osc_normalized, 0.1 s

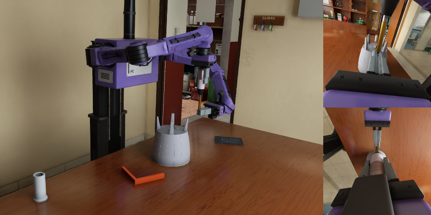R 497 30 353, 1 0 -100, 100 3 1, 35. L 500 40 194, -18 -98 0, -98 18 0, 3. Base. Camera 1288 -1297 619, -59 77 -26, 79 62 4

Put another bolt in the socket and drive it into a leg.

[0.002, 0.000, 0.000, 0.000, 0.000, 0.000, 0.46, 0.000, 0.002, 0.001, -0.002, 0.003, 0.005, 0.87, 0.000, 0.000, 0.000]
